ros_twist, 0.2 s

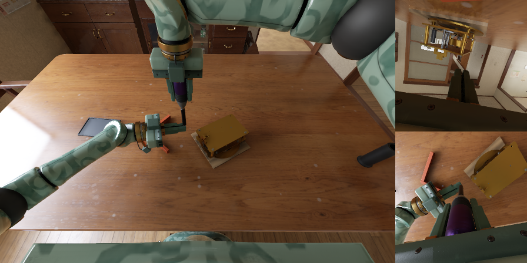R 490 45 243, -1 1 -100, 0 -100 -1, 34. L 488 54 99, 22 -97 -12, 97 22 0, 3. Base. Head 0 55. Camera 167 0 534, 57 0 -82, 0 -100 0

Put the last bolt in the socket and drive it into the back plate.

right_twist: {linear: {x: -0.002, y: -0.004, z: -0.014}, angular: {x: 0.00, y: 0.00, z: 0.00}}
right_gripper: {position: 0.000}
left_twist: {linear: {x: 0.000, y: 0.000, z: 0.000}, angular: {x: 0.00, y: 0.00, z: 0.00}}
left_gripper: {position: 0.000}
cmd_vel: {linear: {x: 0.000, y: 0.000}, angular: {z: 0.00}}
head: {pan: 0.00, tilt: 0.00}
